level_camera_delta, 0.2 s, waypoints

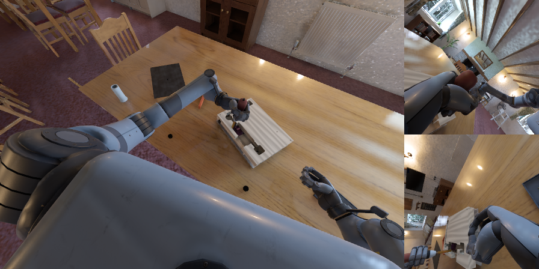R 378 526 122, -74 -1 67, 55 57 62, 0, tips 18 39 107, 24 50 109, 6 43 72, -13 41 64. L 154 436 285, 7 -2 -100, -100 3 -7, 0, tips 38 -59 105, 24 -37 71, 6 -35 70, -12 -32 65. Base. Head 21 62. Camera 648, 0 88 47, 100 0 0

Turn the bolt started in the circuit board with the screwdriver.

R500500501t500500500i500500500m500500499r500500500 L500502500499500500500t498495497i501493485m501490488r499489486
